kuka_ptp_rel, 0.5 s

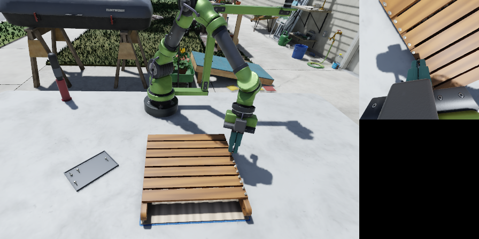R joints -40 27 -1 104 -34 50 61, 382 244 90, 27 -10 -96, -34 -94 0, 6. Camera 838 10 551, -80 8 -60, 7 100 5

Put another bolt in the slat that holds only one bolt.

PTP_REL {A1 -0.55, A2 1.10, A3 -0.33, A4 -0.28, A5 -0.43, A6 -0.40, A7 1.06}
GRIP(0.0)
